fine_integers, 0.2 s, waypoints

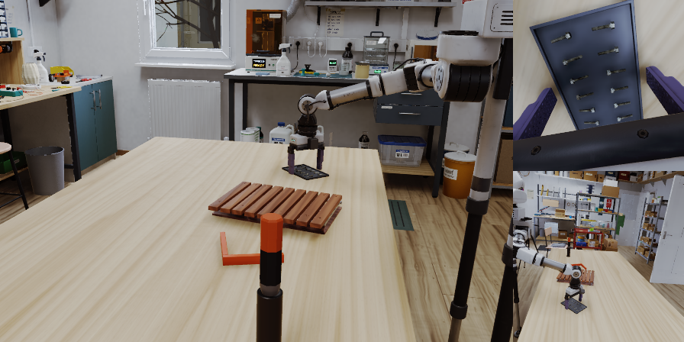R 618 -411 16, 0 1 -100, -77 -64 0, 109. Base. Camera 547 1205 494, 14 -95 -29, -99 -15 1
61763,-41077,1622,-28367,13348,69,10881,0,0,0

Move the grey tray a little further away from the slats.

61761,-41145,3075,-28331,13325,62,10881,-11,-69,1
